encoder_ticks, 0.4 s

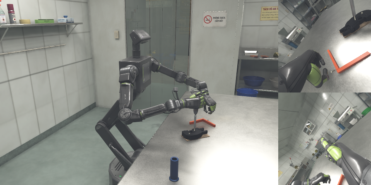R joints 13 41 -9 106 99 -24 39, 540 -194 265, 27 96 4, 96 -27 4, 0, tips 65 95 80, 22 47 77, 5 45 76, -12 44 75, -29 47 75. L joints 62 23 -70 77 58 -52 8, 585 27 60, 3 -2 -100, -73 68 -4, 4, tips 17 -34 106, 18 -61 108, 6 -44 74, -10 -40 66, -22 -39 60. Torso joints 395. Base. Camera 695 -1679 749, -35 89 -30, 93 36 -2
2193,2517,1943,3252,3175,1775,2491,0,65,95,80,22,47,77,5,45,76,-12,44,75,-29,47,75,2748,2308,1247,2925,2704,1453,2141,4,17,-34,106,18,-61,108,6,-44,74,-10,-40,66,-22,-39,60,395,0,0,2048

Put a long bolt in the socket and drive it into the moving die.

2195,2521,1932,3256,3159,1782,2500,0,64,95,80,22,47,74,5,45,74,-12,44,72,-29,47,73,2748,2308,1246,2926,2704,1452,2142,3,18,-33,107,18,-61,108,6,-44,74,-10,-40,66,-22,-39,60,395,0,0,2048
